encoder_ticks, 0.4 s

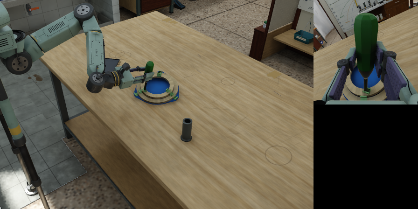R joints 1 110 106 125 152 109 -97, 665 -366 172, 98 -10 -15, -15 -91 -38, 33. Torso joints 577. Base. Camera -43 -1311 927, 49 61 -62, 78 -63 0
2062,3303,3257,3469,3783,3291,943,33,577,0,0,2048

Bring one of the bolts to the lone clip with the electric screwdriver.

2057,3314,3245,3472,3767,3289,963,20,577,0,0,2048
